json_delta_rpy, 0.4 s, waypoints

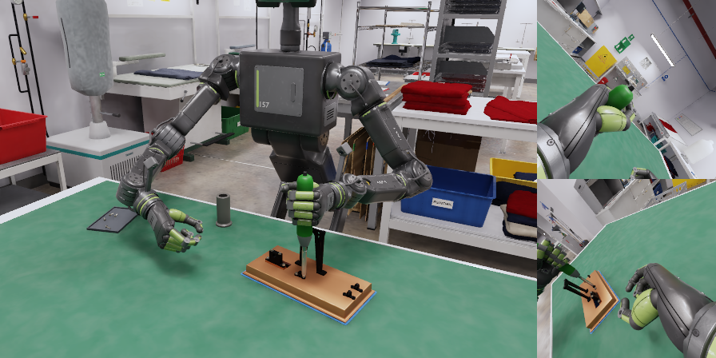R 564 41 88, -47 80 -37, 88 44 -15, 4, tips 17 33 107, 18 61 108, 6 43 74, -10 40 66, -21 39 59. L 563 223 224, 59 -80 6, -80 -59 -13, 0, tips 36 -63 103, 20 -36 70, 6 -34 70, -9 -31 65, -21 -29 63. Base. Camera 1270 567 562, -83 -42 -36, -46 89 1

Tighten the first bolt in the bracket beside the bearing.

{"right": {"position": {"x": -0.2, "y": -0.2, "z": 0.2}, "grip": 0.04, "thumb": {"thumb_x": 0.0, "thumb_y": 0.1, "thumb_z": 0.0}, "index": {"index_x": 0.2, "index_y": -0.8, "index_z": -0.2}, "middle": {"middle_x": 0.0, "middle_y": 0.2, "middle_z": -0.1}, "ring": {"ring_x": 0.0, "ring_y": 0.1, "ring_z": 0.1}, "little": {"little_x": 0.2, "little_y": -0.1, "little_z": -0.1}}, "left": {"position": {"x": 1.3, "y": -2.2, "z": -2.7}, "rotation": {"roll": 0.3, "pitch": 0.2, "yaw": 0.0}, "thumb": {"thumb_x": -1.3, "thumb_y": -2.3, "thumb_z": -1.6}, "index": {"index_x": 1.0, "index_y": -7.9, "index_z": -13.1}, "middle": {"middle_x": -0.2, "middle_y": -10.7, "middle_z": -14.0}, "ring": {"ring_x": -1.4, "ring_y": -13.0, "ring_z": -11.9}, "little": {"little_x": 0.5, "little_y": -9.9, "little_z": -15.7}}, "base": {"forward": 0.0, "left": -0.1, "turn_left": 0.0}}
